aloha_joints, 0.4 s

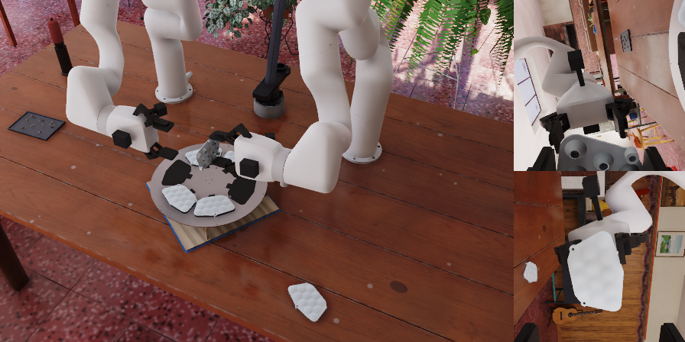R joints 9 16 -2 129 96 86 -55, 489 -36 235, -1 100 0, 0 0 100, 80. L joints 71 27 -76 137 99 108 116, 455 88 228, -1 -99 -12, 18 11 -98, 61. Camera 1195 552 1015, -64 -32 -70, -44 90 0
[1.248, 0.465, -1.331, 2.389, 1.720, 1.882, 2.028, 0.69, 0.157, 0.278, -0.037, 2.257, 1.670, 1.508, -0.966, 0.90]

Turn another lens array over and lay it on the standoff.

[1.306, 0.439, -1.223, 2.393, 1.884, 1.808, 2.210, 0.59, 0.169, 0.278, -0.027, 2.255, 1.689, 1.491, -0.966, 0.89]
